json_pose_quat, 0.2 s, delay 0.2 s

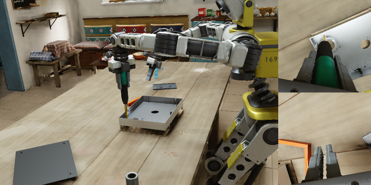R 508 -352 95, 34 27 -90, -25 -90 -37, 7. L 554 92 208, 0 0 -100, -77 -64 0, 31. Base. Camera 238 1359 647, 18 -92 -34, -98 -16 -7
{"right": {"position": [0.508, -0.352, 0.095], "rotation": [0.166, -0.963, 0.154, -0.148], "gripper": 0.007}, "left": {"position": [0.554, 0.092, 0.208], "rotation": [0.001, -0.906, 0.423, -0.001], "gripper": 0.031}, "base": [0.000, 0.000, 0.000]}

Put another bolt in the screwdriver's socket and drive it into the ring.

{"right": {"position": [0.491, -0.399, 0.077], "rotation": [0.103, -0.952, 0.277, -0.082], "gripper": 0.009}, "left": {"position": [0.554, 0.092, 0.209], "gripper": 0.000}, "base": [0.000, 0.000, -0.001]}
